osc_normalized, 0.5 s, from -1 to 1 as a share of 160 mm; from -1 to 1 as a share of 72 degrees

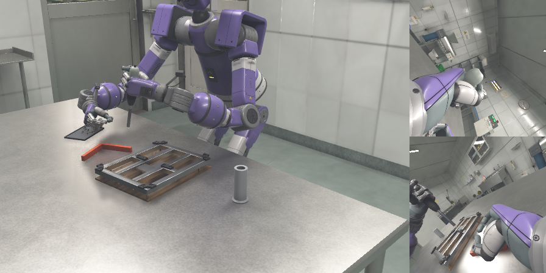R 529 -65 95, -27 91 -31, 95 31 7, 1, tips 18 35 106, 18 59 108, 6 43 74, -10 40 66. L 530 60 311, -11 -94 31, -99 9 -7, 0, tips 35 -64 103, 20 -38 67, 5 -37 67, -10 -34 61. Base. Camera 1412 1287 636, -67 -65 -35, -69 72 -1

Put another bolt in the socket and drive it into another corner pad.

[0.032, -0.564, -0.129, -0.279, -0.151, 0.323, 0.97, 0.000, 0.000, 0.000, 0.000, 0.000, 0.000, 0.000, 0.000, 0.000, 0.000, 0.000, 0.000, 0.150, 0.161, -0.125, 0.106, 0.005, 0.041, 1.00, 0.000, 0.000, 0.000, 0.000, 0.000, 0.000, 0.000, 0.000, 0.000, 0.000, 0.000, 0.000, 0.000, 0.000, 0.000]
